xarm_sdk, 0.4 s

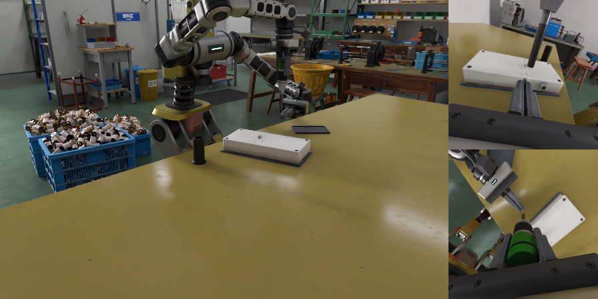R 416 -3 275, 1 1 -100, 87 -50 0, 36. L 421 18 96, -3 -98 -20, -100 3 0, 2. Base. Camera 976 -1280 490, -51 78 -36, 84 54 0
right.set_servo_cartesian([416.0, -3.3, 275.3, 179.7, -0.8, 60.2])
right.set_gripper_position(281)
left.set_servo_cartesian([420.5, 17.8, 95.8, 179.7, -78.5, -91.7])
left.set_gripper_position(13)
base.move(0.0, 0.0, 0.0)

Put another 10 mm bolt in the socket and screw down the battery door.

right.set_servo_cartesian([416.0, -3.2, 276.2, 179.7, -0.9, 60.2])
right.set_gripper_position(205)
left.set_servo_cartesian([420.1, 10.7, 94.4, 179.7, -80.3, -90.2])
left.set_gripper_position(0)
